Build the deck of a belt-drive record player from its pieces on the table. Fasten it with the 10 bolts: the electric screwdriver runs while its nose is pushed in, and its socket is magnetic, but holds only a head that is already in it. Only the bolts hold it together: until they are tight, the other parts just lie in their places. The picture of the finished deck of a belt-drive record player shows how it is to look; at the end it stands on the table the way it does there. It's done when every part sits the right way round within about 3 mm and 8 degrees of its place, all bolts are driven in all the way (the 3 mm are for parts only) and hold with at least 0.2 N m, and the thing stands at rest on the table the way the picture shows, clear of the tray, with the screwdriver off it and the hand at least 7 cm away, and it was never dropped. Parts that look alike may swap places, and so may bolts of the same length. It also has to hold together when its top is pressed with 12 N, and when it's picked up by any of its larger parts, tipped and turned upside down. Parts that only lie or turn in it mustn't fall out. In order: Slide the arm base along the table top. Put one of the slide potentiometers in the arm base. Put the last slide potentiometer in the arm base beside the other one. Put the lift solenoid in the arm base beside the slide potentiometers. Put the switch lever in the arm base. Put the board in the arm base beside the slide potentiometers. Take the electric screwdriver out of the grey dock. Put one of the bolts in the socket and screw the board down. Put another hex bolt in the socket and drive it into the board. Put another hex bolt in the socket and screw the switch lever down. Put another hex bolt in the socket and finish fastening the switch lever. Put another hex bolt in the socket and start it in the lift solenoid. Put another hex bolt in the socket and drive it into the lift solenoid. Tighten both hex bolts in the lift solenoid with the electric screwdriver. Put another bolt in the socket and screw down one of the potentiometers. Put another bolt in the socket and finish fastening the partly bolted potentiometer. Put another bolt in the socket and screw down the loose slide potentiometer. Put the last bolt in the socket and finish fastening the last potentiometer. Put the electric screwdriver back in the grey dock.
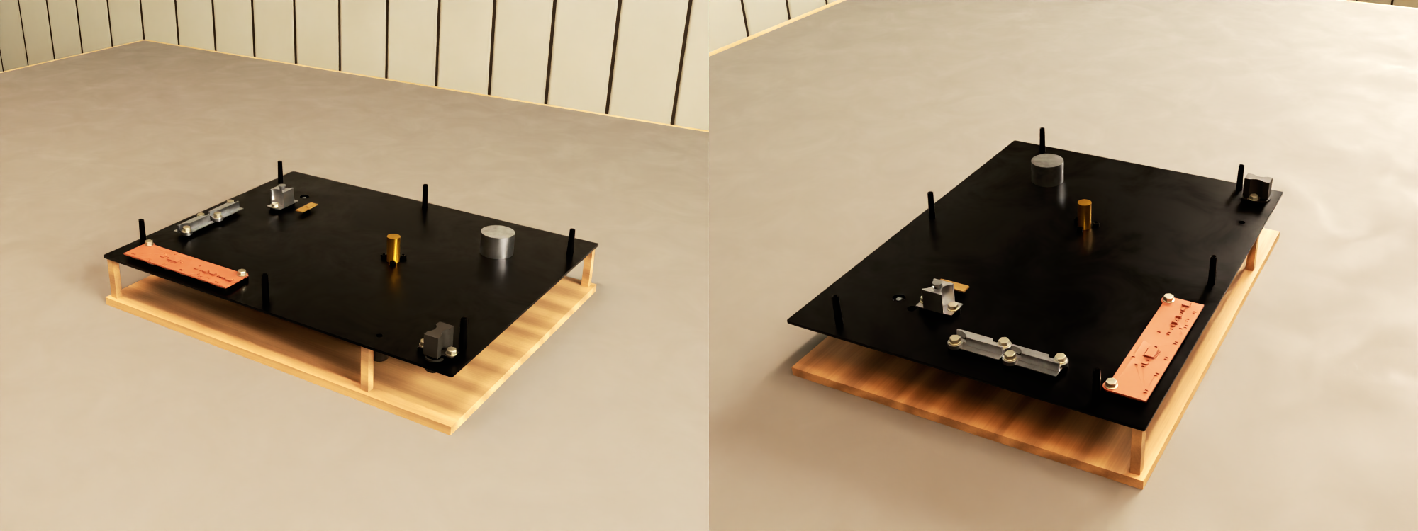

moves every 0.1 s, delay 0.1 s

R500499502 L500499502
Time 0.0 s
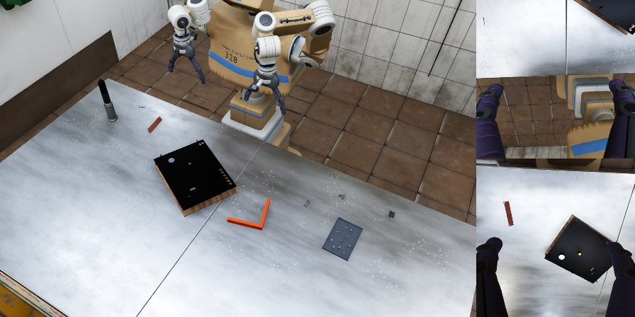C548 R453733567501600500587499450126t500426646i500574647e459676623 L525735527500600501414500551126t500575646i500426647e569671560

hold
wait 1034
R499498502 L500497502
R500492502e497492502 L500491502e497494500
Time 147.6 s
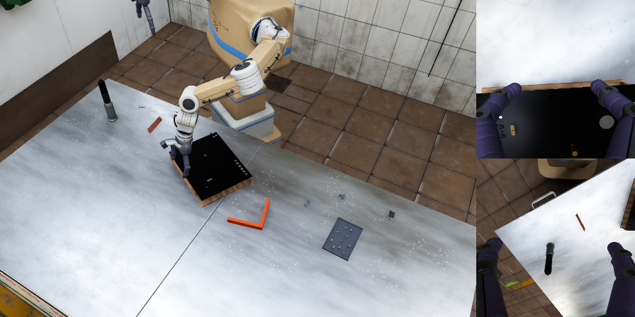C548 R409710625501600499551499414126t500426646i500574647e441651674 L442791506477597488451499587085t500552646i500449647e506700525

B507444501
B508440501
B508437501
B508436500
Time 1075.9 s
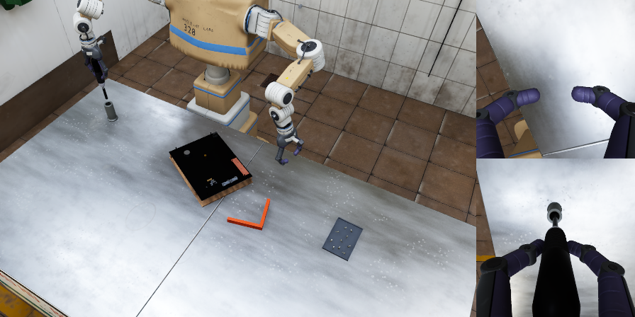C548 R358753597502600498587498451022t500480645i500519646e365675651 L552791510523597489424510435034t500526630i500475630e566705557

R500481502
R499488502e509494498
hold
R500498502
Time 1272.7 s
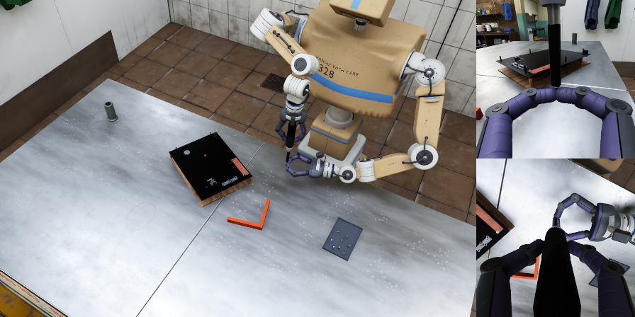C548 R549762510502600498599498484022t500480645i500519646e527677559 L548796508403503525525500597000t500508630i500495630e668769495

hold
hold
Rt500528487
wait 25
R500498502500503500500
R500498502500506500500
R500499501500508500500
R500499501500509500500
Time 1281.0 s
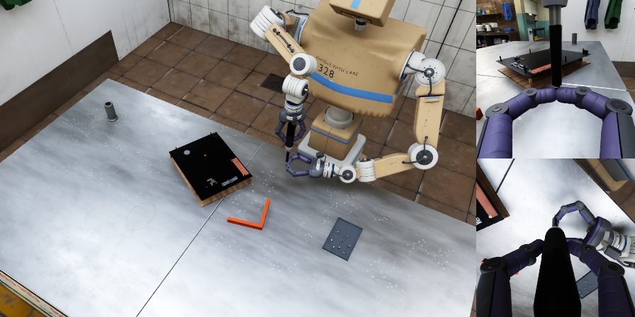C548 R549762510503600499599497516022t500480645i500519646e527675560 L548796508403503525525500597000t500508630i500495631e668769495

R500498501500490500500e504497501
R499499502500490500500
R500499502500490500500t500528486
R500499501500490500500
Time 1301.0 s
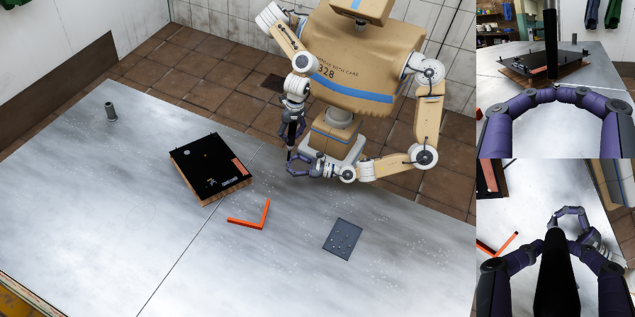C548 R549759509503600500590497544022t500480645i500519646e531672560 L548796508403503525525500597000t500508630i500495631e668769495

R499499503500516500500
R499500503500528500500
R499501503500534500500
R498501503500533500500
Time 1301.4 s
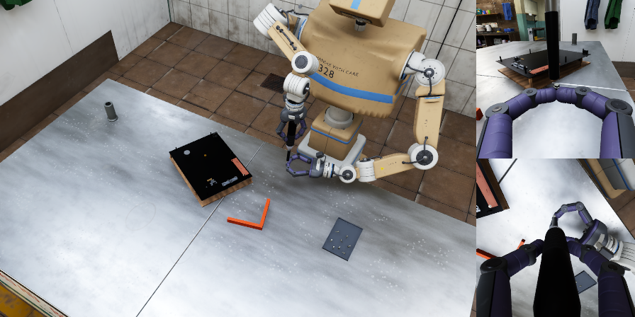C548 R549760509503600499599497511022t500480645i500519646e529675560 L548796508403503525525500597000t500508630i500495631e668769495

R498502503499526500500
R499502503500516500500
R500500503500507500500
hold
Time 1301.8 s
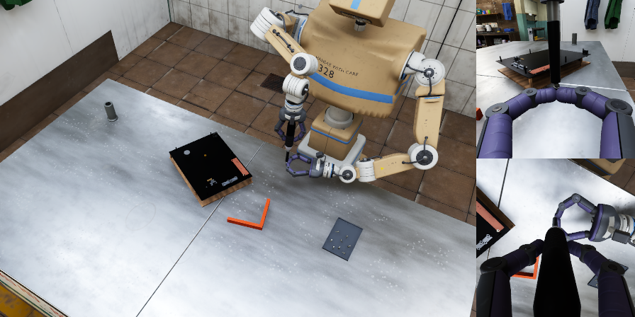C548 R549761510502600498599497484022t500480645i500519646e527677559 L548796508403503525525500597000t500508630i500495631e668769495

hold
R500498501500500500500
hold
hold
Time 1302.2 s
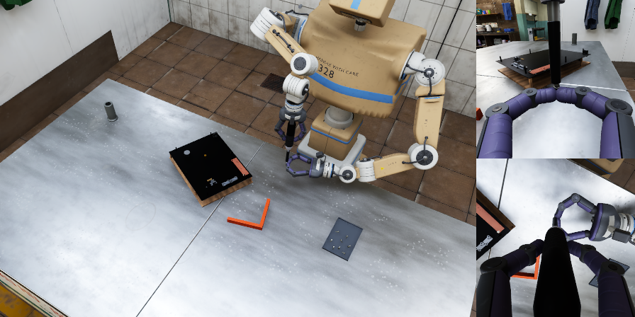C548 R549761510502600498599497484022t500480645i500519646e527677559 L548796508403503525525500597000t500508630i500495631e668769495

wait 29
R500499502
R501499503
R501499503
R500500502
R500501502e502500499
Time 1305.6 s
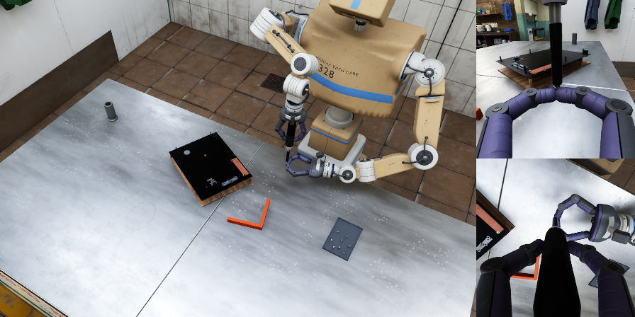C548 R549762510502600498599497484022t500480645i500519646e527677559 L548796508403503525525500597000t500508630i500495631e668769495

R500501502
R500498502
hold
hold
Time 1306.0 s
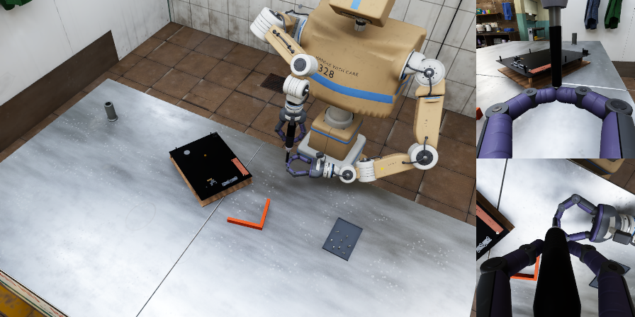C548 R549762510502600498599497484022t500480645i500519646e527676559 L548796509403503525525500597000t500508630i500495631e668769495

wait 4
R500498502500498500500
R500499501500496500500
R500499501500494500500
R500499502500493500500
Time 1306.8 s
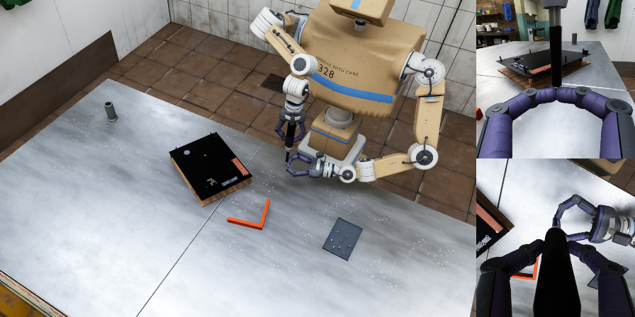C548 R549762510502600498599497488022t500480645i500519646e527676559 L548796508403503525525500597000t500508630i500495631e668769495

R500498502500497500500
R501498502500504500500
R501498502500508500500
R500498501500509500500t500529486
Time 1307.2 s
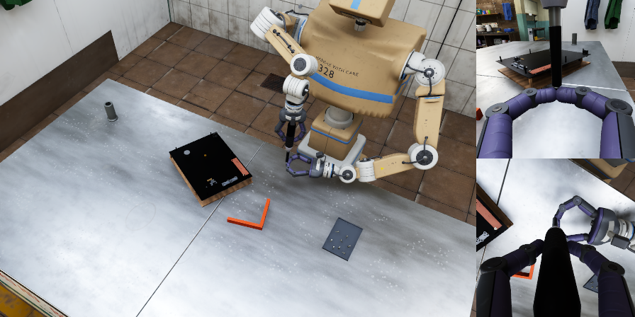C548 R549762510502600498599498488022t500480645i500519646e527676559 L548796509403503525525500597000t500508630i500495631e668769495

R500498501500510500500
R500499501500509500500
hold
R499499502500499500500
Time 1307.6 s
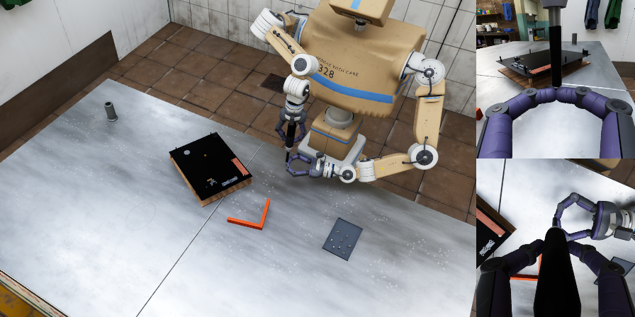C548 R549762510502600498597498476022t500480645i500519646e527677559 L548796508403503525525500597000t500508630i500495631e668769495

R499499503500495500500
R500499502500493500500
R500499502500494500500
hold
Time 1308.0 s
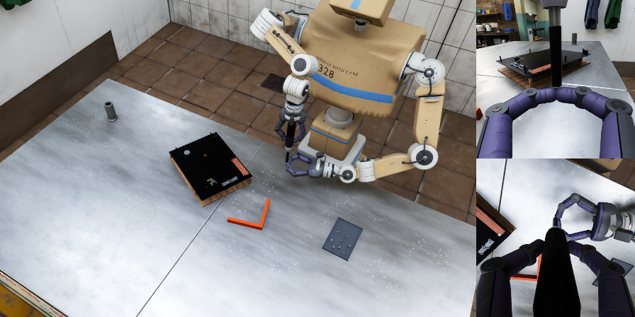C548 R549762510502600498598498483022t500480645i500519646e527677559 L548796509403503525525500597000t500508630i500495631e668769495

hold
hold
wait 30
R500499502500503500500
R500498502500507500500 Li500508494
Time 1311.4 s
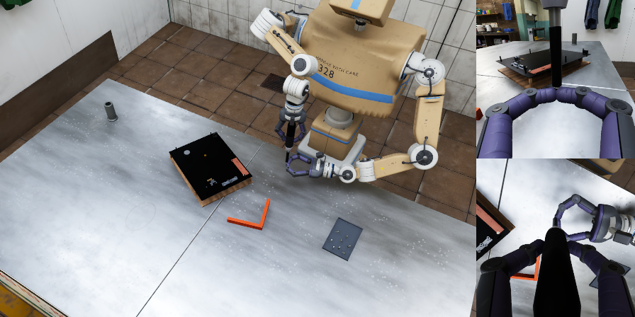C548 R549762510502600498599498484022t500480645i500519646e527677559 L548796508403503525525500597000t500508630i500495631e668769495

R500498502500509500500
R500498502500509500500
R500498502500510500500
R500499501500509500500
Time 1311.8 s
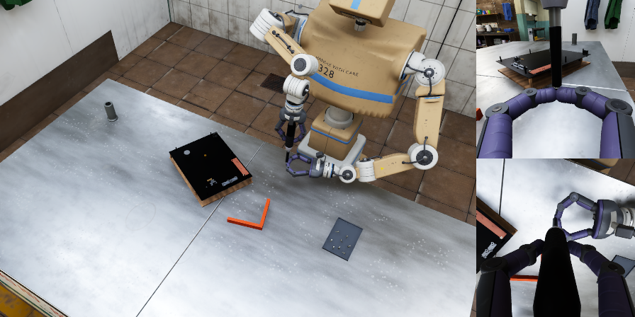C548 R549762510502600498596498471022t500480645i500519646e526678559 L548796509403503525525500597000t500508630i500495631e668769495

R500498501500504500500
R500498502500496500500
R500498502500491500500
R500498502500490500500
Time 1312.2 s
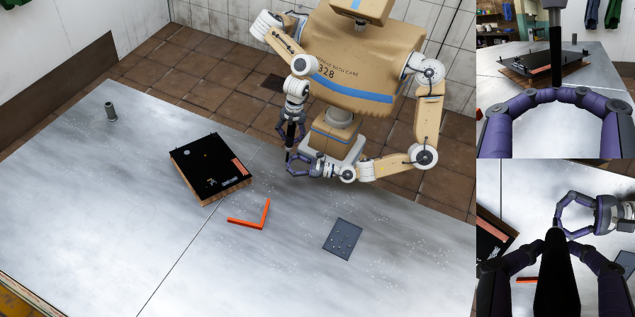C548 R549762510502600498595498470022t500480645i500519646e526678559 L548796508403503525525500597000t500508630i500495631e668769495

R500498502500489500500
R500499502500489500500
R501499502500490500500
R501498502500490500500
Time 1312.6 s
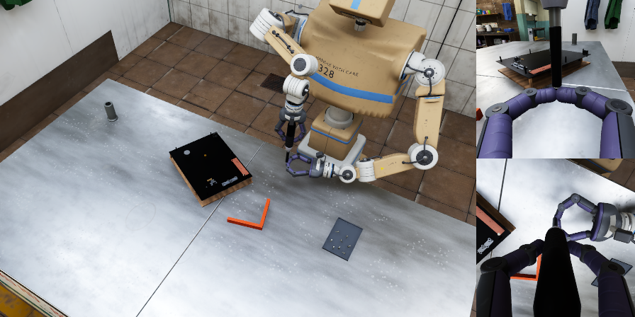C548 R549762510502600498599498485022t500480645i500519646e527677559 L548796508403503525525500597000t500508630i500495631e668769495

R500498502500490500500
R500498501500490500500
R500499501500490500500
R499499501500490500500
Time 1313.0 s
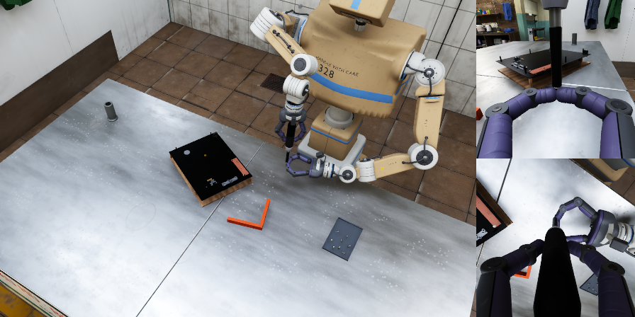C548 R549762510502600498600498500022t500480645i500519646e527676559 L548796508403503525525500597000t500508630i500495631e668769495

R499498502500493499500
hold
R500498502
hold
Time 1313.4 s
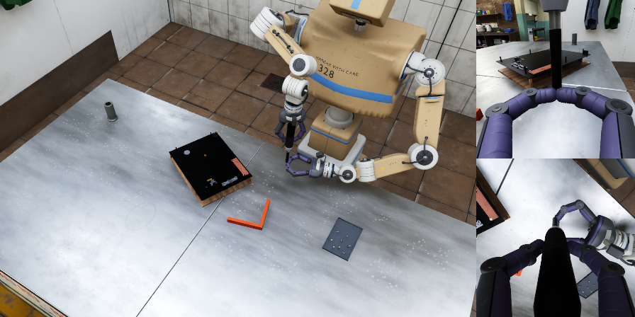C548 R548763510503600499600497508022t500480645i500519646e527676560 L548796508403503525525500597000t500508630i500495631e668769494

hold
hold
hold
hold
hold
hold
hold
hold
hold
hold
hold
hold
hold
hold
hold
hold
hold
hold
hold
hold
hold
hold
hold
hold
hold
hold
hold
hold
hold
hold
hold
hold
hold
hold
hold
hold
hold
hold
hold
hold
hold
hold
hold
hold
hold
hold
hold
hold
hold
hold
hold
hold
hold
hold
hold
Li500508495
hold
hold
hold
hold
hold
hold
hold
hold
hold
hold
hold
hold
hold
hold
hold
hold
hold
hold
hold
hold
hold
hold
hold
hold
hold
hold
hold
hold
hold
hold
hold
hold
hold
hold
hold
hold
hold
hold
hold
hold
hold
hold
hold
hold
hold
hold
hold
Lt500495497
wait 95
Li500507496
Lt500498499i500504498
Lt500501500i500499500
Lt500503500i500497500
Lt500505500i500495500
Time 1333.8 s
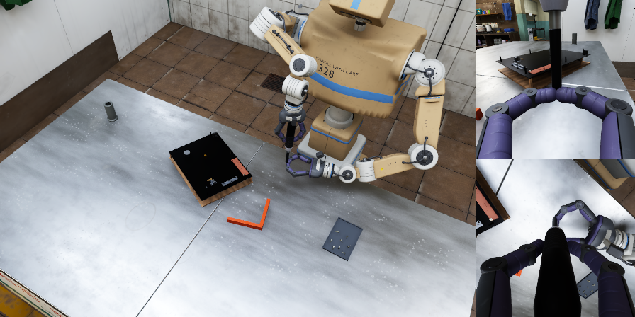C548 R548763510503600499600497508022t500480645i500519646e527676560 L548796508403503525525500597000t500508630i500495631e668769495

Lt500506500i500493500
Lt500503500
hold
hold
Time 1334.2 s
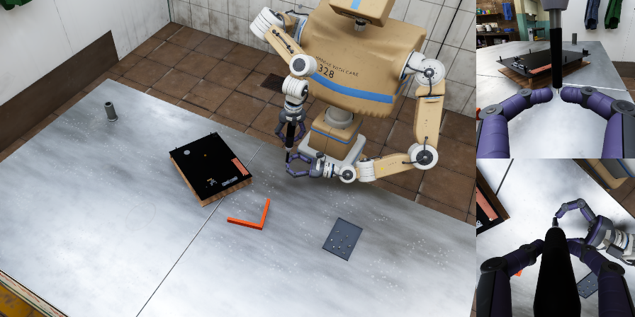C548 R548763510503600499600497508022t500480645i500519646e527676560 L548796508403503525525500597008t500514630i500489631e668769495

hold
hold
R500497502
R500496502
R500493502 L501499501
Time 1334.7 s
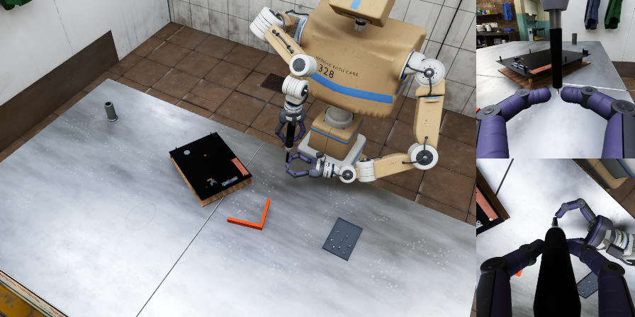C548 R548762510503600499600497508022t500480645i500519646e527676560 L548796508403503525525500597009t500514630i500487631e668769495

R500489501 L503498501
R494490503500501500500 L509496500
R485495505500504501500 L516494498
R475499507500508500500 L526492495
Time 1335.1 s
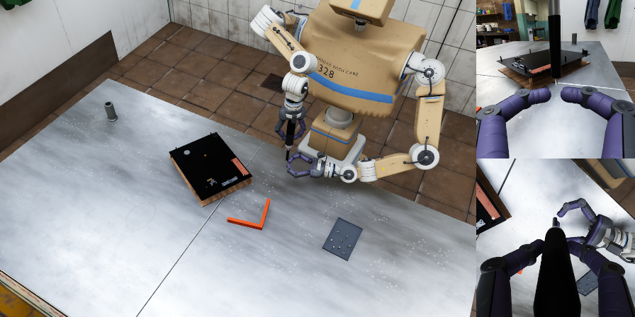C548 R548760510503600499600497507022t500480645i500519646e527675561 L550796508403503525525500597009t500514630i500487631e669769494

R467501508500511500500 L537490491
R464501508500512500500e480501510 L542490490
R463500508500512500500 L542489491
R463499508500512500500 L534490494
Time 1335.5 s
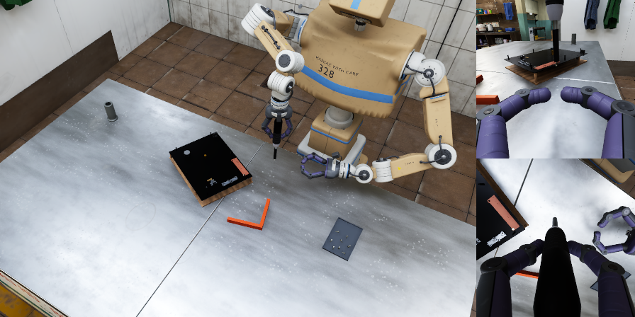C548 R533760513503600498600497491022t500480645i500519646e517675566 L566792504403504524524500597009t500514630i500487631e687763491

R461500510500513501500 L524492495
R460501511500513501500 L514494497
R461502511500512500500
R463501511500512500500
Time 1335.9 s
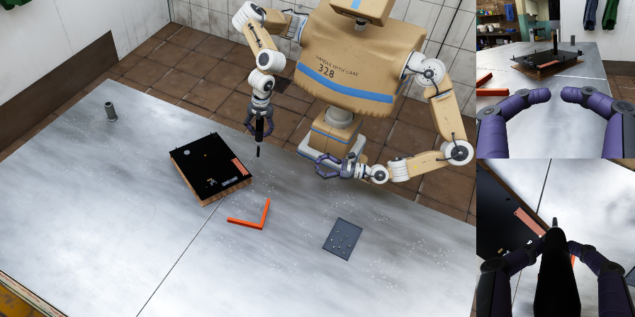C548 R517762517502600498596497473022t500480645i500519646e508677571 L575789501403503524524500597009t500514630i500487631e694759491

R463500510500512501500
R464500509500512501500
R465501509500511500500
R474505507500508500500
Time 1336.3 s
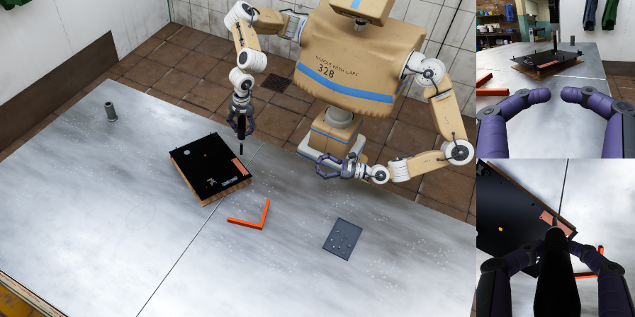C548 R502763521502600498590497456022t500480645i500519646e503679575 L575789501403503525525500597009t500514630i500487631e694760491

R486509504499505501500
R496507502 L501499501
R500502502
hold
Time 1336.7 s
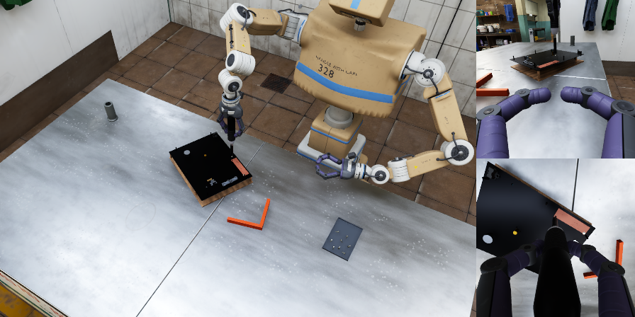C548 R496766522501600497587497450022t500480645i500519646e501682576 L575789501403503525525500597009t500514630i500487631e694760491

hold
hold
hold
hold
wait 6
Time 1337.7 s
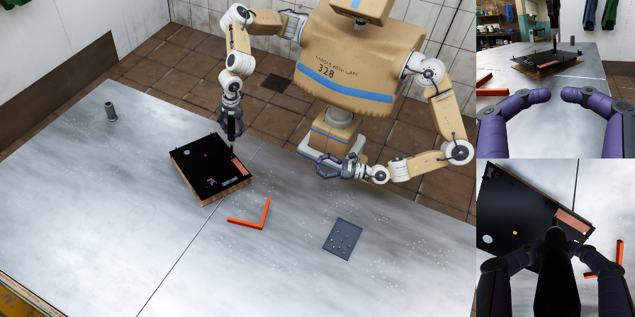C548 R496766522501600497587498451022t500480645i500519646e501682576 L575789501403503525525500597009t500514630i500487631e694760491

hold
Ri500460477
hold
hold
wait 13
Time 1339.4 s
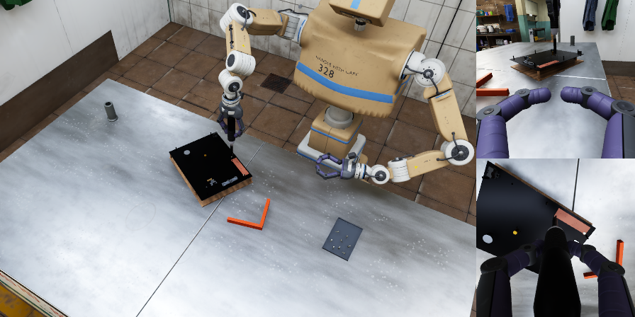C548 R496766522501600497587498451022t500480645i500519646e501682576 L575789501403503525525500597009t500514630i500487631e694760491

hold
hold
hold
hold
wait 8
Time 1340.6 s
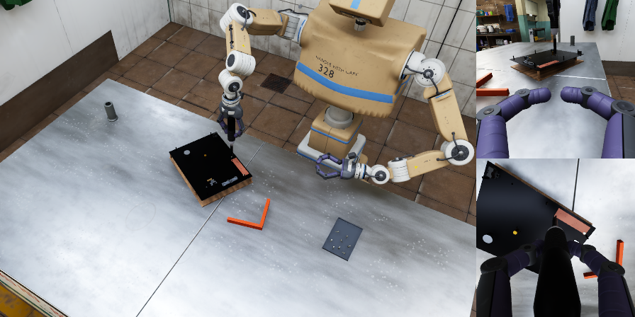C548 R496766522501600497587498451022t500480645i500519646e501682576 L575789501403503525525500597009t500514630i500487631e694760491

hold
hold
hold
hold
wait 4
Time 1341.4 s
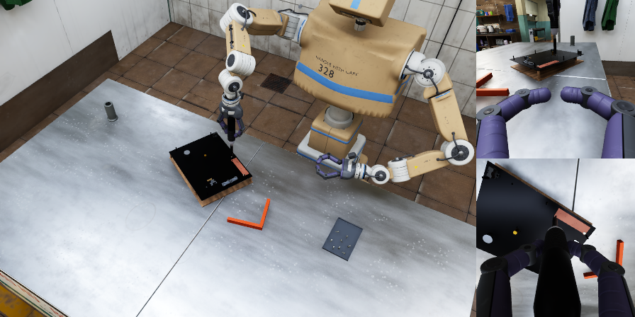C548 R496766522501600497587498451022t500480645i500519646e501682576 L575789501403503525525500597009t500514630i500487631e694760491

hold
hold
hold
hold
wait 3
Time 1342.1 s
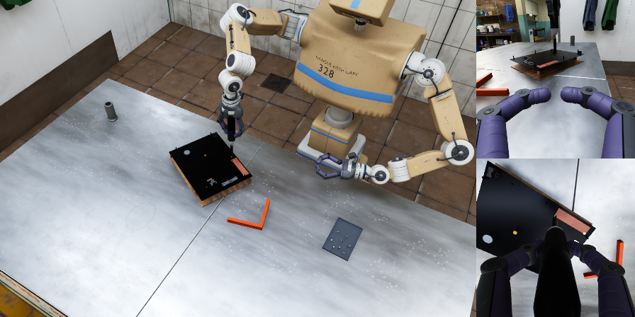C548 R496766522501600497587498451022t500480645i500519646e501682576 L575789501403503525525500597009t500514630i500487631e694760491

hold
hold
hold
hold
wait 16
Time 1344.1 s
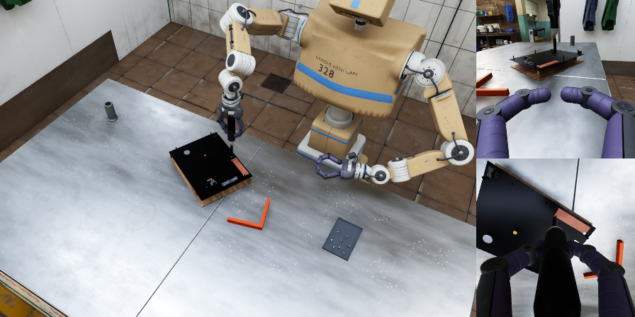C548 R496766522501600497587498451022t500480645i500519646e501682576 L575789501403503525525500597009t500514630i500487631e694760491

hold
hold
hold
hold
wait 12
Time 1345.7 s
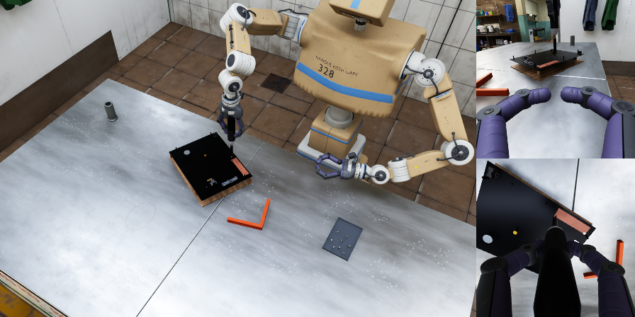C548 R496766522501600497587498451022t500480645i500519646e501682576 L575789501403503525525500597009t500514630i500487631e694760491

hold
hold
hold
hold
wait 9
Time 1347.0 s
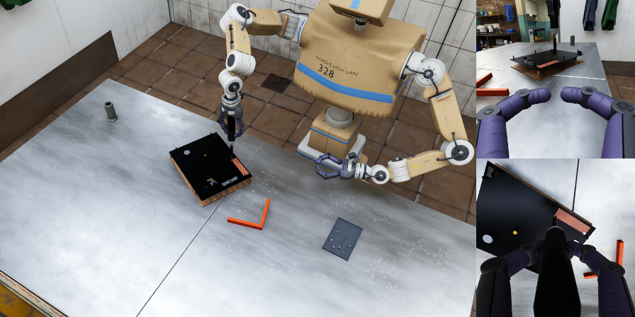C548 R496766522501600497587498451022t500480645i500519646e501682576 L575789501403503525525500597009t500514630i500487631e694760491

hold
hold
hold
hold
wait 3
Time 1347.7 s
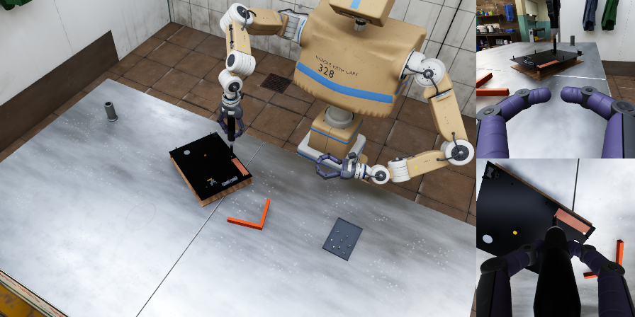C548 R496766522501600497587498451022t500480645i500519646e501682576 L575789501403503525525500597009t500514630i500487631e694760491

hold
hold
hold
hold
hold
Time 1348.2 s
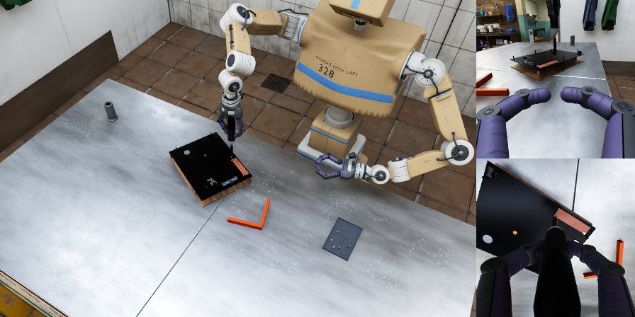C548 R496766522501600497587498451022t500480645i500519646e501682576 L575789501403503525525500597009t500514630i500487631e694760491

hold
hold
hold
hold
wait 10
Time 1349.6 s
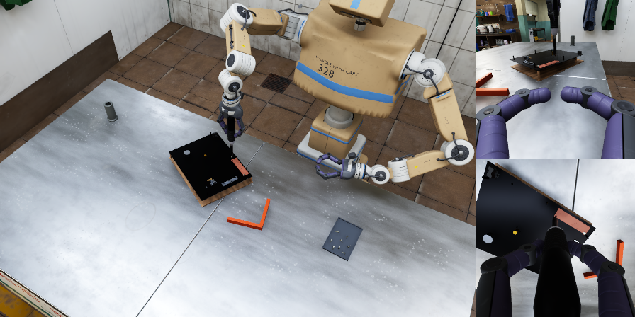C548 R496766522501600497587498451022t500480645i500519646e501682576 L575789501403503525525500597009t500514630i500487631e694760491

hold
hold
hold
hold
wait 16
